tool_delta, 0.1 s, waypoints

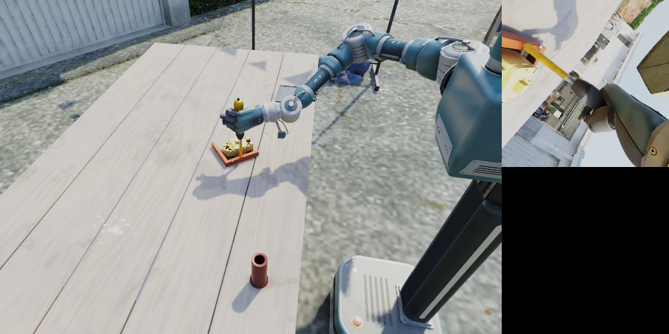R -95 610 889, -85 7 53, -52 10 -85, 0, tips 10 51 119, 19 38 118, 6 39 72, -10 40 71, -23 38 69. Base. Camera 1538, 0 69 73, 100 1 0

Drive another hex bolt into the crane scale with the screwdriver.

R502502496500500501501t509522489i502489492m500501497r500500496l502501491 B500500500
